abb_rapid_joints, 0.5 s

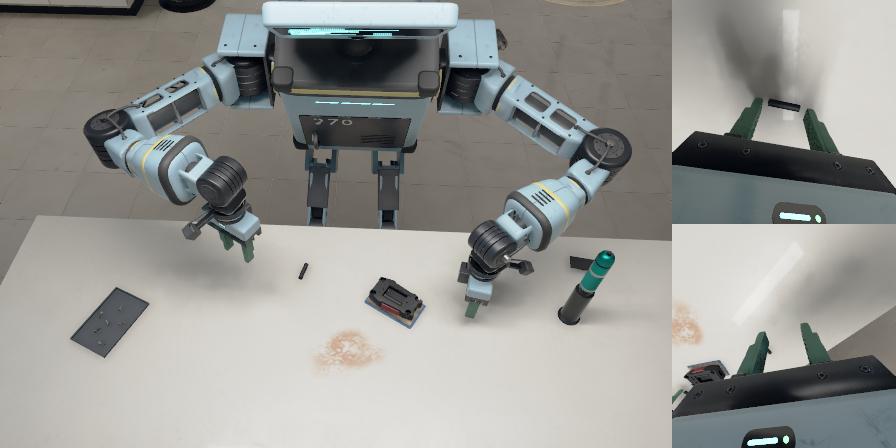R joints 113 51 -76 117 -90 99 97, 457 -231 151, 0 0 -100, -53 -85 0, 46. L joints 107 56 -91 110 79 -81 -47, 474 279 20, 0 0 -100, 97 -23 0, 58. Torso joints 359. Base. Camera 1127 16 1073, -63 -4 -78, -6 100 0
T_ROB_R: MoveAbsJ [113.3,51.2,-76.1,116.8,-90.1,99.4,96.8], vmax, fine, tool0;
T_ROB_R: g_MoveTo 45.8;
T_ROB_L: MoveAbsJ [107.2,55.9,-91.3,110.4,78.5,-81.5,-47.5], vmax, fine, tool0;
T_ROB_L: g_MoveTo 58.2;
Set_torso [359.2];
Set_base [0.0,0.0,0.0];

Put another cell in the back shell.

T_ROB_L: MoveAbsJ [107.1,56.0,-91.3,110.5,78.3,-81.3,-47.5], vmax, fine, tool0;
T_ROB_L: g_MoveTo 19.2;
Set_base [0.0,0.1,0.0];
